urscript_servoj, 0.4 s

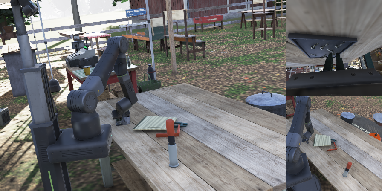R joints -59 65 97 113 41 22, 174 498 18, -26 72 -64, -94 -34 0, 10. Torso joints 491. Base. Camera 412 -1543 740, -3 96 -27, 99 -1 -11
servoj([-1.0276, 1.1371, 1.6882, 1.9765, 0.7149, 0.3796])
rq_move(233)
set_torso([0.491])
set_base([0.000, 0.000, 0.0000])

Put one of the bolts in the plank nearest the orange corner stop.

servoj([-1.0315, 1.1383, 1.6835, 1.9714, 0.7031, 0.3877])
rq_move(240)
set_base([0.000, 0.000, 0.0001])
